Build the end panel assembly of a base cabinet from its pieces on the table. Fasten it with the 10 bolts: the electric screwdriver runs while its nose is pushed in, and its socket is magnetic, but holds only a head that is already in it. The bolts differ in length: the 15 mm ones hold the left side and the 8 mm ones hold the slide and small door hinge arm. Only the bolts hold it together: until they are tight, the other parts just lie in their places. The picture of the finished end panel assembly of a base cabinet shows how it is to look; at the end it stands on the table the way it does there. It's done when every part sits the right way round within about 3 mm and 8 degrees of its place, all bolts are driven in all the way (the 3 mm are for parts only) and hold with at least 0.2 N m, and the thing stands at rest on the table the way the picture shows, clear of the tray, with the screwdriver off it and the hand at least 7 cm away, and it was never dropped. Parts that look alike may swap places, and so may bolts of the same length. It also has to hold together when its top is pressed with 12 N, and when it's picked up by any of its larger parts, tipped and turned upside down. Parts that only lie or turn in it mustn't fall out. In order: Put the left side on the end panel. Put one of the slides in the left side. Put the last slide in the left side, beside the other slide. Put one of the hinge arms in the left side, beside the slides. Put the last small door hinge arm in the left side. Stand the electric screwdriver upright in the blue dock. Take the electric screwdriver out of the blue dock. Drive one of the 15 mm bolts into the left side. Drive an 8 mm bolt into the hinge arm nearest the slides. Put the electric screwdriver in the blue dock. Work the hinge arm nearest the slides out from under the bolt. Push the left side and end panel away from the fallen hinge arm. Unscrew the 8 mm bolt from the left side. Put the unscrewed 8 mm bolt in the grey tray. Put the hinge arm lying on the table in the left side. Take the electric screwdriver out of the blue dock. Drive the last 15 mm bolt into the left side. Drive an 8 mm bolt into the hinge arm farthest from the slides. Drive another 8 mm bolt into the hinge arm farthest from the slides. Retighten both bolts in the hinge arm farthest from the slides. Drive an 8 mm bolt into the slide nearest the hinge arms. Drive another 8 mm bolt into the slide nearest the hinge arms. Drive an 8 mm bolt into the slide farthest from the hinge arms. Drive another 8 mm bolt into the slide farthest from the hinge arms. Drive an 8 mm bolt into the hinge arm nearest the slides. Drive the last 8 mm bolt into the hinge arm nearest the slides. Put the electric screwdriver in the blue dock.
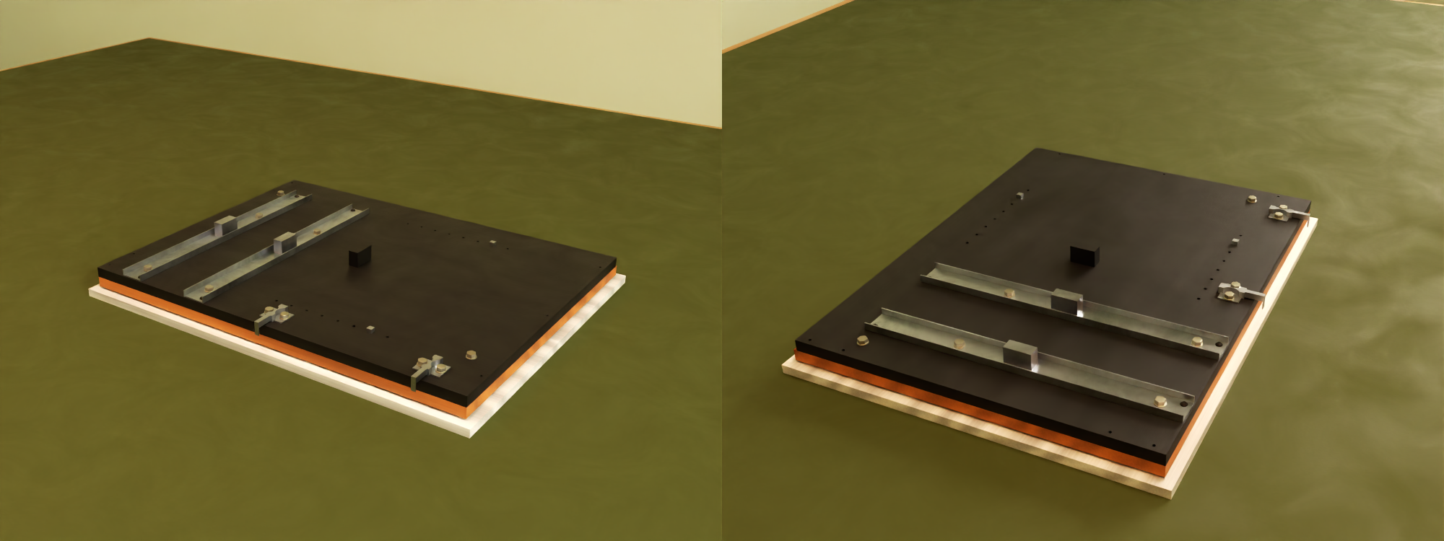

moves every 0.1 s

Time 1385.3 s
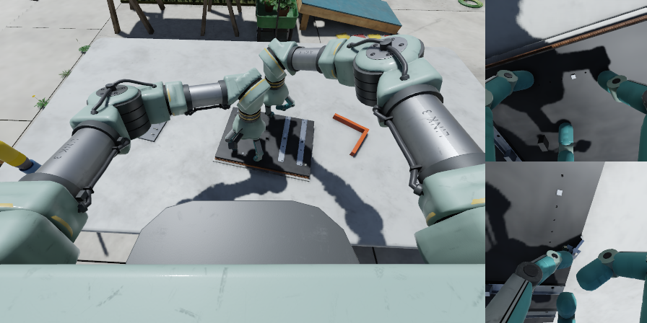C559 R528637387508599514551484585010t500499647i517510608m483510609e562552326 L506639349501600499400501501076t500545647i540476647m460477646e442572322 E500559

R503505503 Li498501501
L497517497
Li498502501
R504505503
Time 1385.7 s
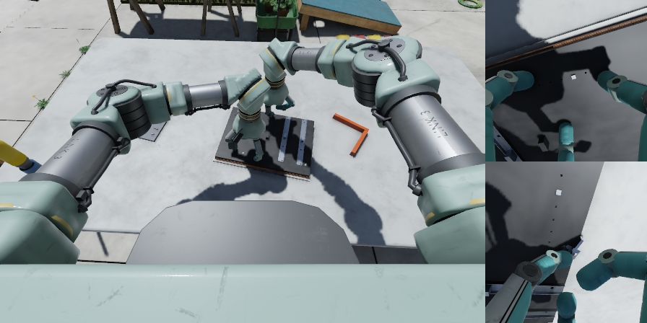C559 R528637387508599514551484585011t500499647i517510608m483510609e561553327 L506639349501600500400501501075t500545647i539476647m460477647e442572323 E500559

Rt500502500 Li499502501
R500500500500500500500 L500500501500500500500
R500500500
Lm502501500
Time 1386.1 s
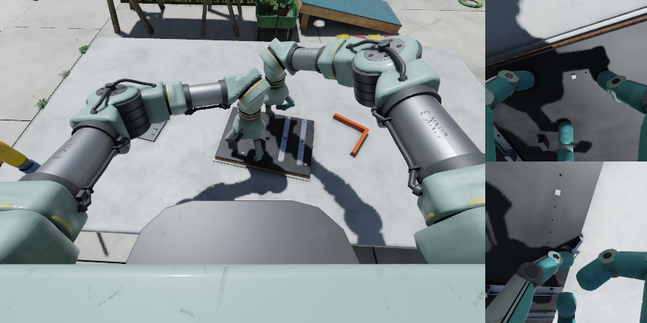C559 R528640386508599514550484585010t500501647i517510608m483510609e561555325 L506641348501600499400501501074t500545647i539477647m461477647e441574321 E500559

hold
Lt500501500m499500500
hold
Rt500499500
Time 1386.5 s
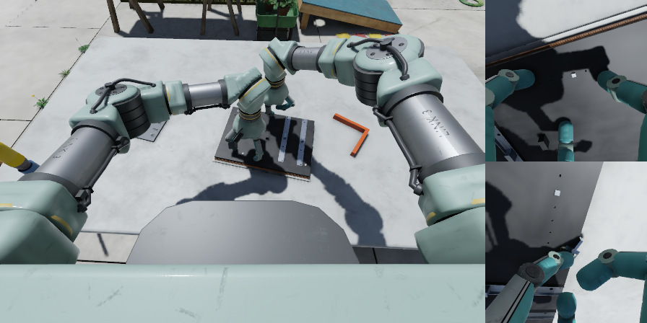C559 R528640385508599514551484585011t500501647i517510608m483510609e562554324 L506641347501600499400501501074t500545647i540478647m462478647e441574320 E500559

Lm498499500
Li498500500
Lm498499500
Li498500499m498499500
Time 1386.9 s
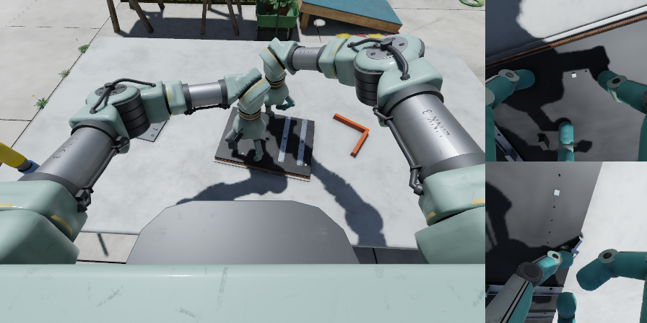C559 R528640385508599514551484585010t500500647i517510608m483510609e562554324 L506641347501600499400501501074t500545647i540478647m461478647e441574320 E500559

hold
Li498500499
hold
Li501500500
Lm498500500
hold
Li502499501
hold
